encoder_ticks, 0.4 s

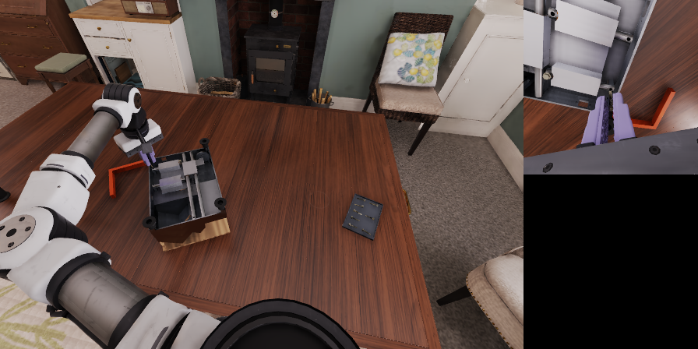R joints -80 88 87 73 99 87 129, 706 455 153, 8 11 -99, -86 52 -1, 8. Torso joints 650. Base. Head 11 48. Camera 247 15 679, 66 13 -74, 19 -98 0
1138,3050,3035,2874,3169,3041,3511,8,650,0,0,2048,2171,2595

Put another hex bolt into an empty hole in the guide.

1136,3047,3037,2877,3171,3038,3510,0,649,0,0,2048,2171,2595
